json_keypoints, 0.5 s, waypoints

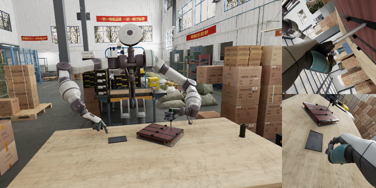R 594 -338 98, 0 0 -100, 26 97 0, 0, tips 44 95 117, 40 136 150, 8 50 80. L 622 202 197, 64 -77 1, 77 63 -8, 0, tips 48 -76 128, 30 -51 81, 8 -50 81. Base. Camera 1887 -155 630, -97 13 -19, 14 99 -3
{"right": {"points": [595.0, -337.8, 218.2, 591.9, -347.3, 98.2, 597.1, -328.0, 98.2], "thumb": [44.3, 95.4, 117.1], "index": [40.1, 136.1, 149.7], "middle": [7.7, 49.9, 80.3]}, "left": {"points": [545.9, 294.6, 196.1, 630.1, 208.5, 195.9, 614.7, 195.8, 197.5], "thumb": [47.5, -76.4, 128.0], "index": [30.0, -50.5, 81.4], "middle": [7.6, -50.2, 80.6]}, "base": [0.0, 0.0, 0.000]}

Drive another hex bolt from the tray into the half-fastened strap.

{"right": {"points": [594.9, -337.6, 219.1, 592.2, -347.0, 99.1, 597.5, -327.7, 99.1], "thumb": [44.4, 95.5, 116.7], "middle": [7.8, 50.1, 80.2]}, "left": {"points": [545.6, 295.5, 191.9, 629.6, 209.1, 191.7, 614.2, 196.5, 193.1], "thumb": [46.1, -79.1, 126.9], "index": [29.9, -57.4, 72.4], "middle": [8.1, -55.3, 73.5]}, "base": [0.0, -0.2, 0.000]}
